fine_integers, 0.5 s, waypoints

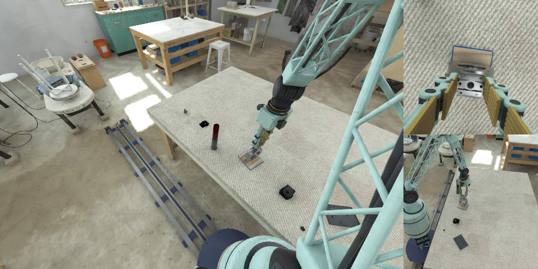R 587 9 187, 0 0 -100, 67 -74 0, 46. Base. Head 12 50. Camera 55 226 820, 63 13 -77, 21 -98 0
58677,864,18689,-29303,-11303,-78,4600,0,0,0,2098,8743

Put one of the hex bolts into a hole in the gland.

58669,880,18514,-29329,-11305,-20,6130,-1,0,2,2092,8746
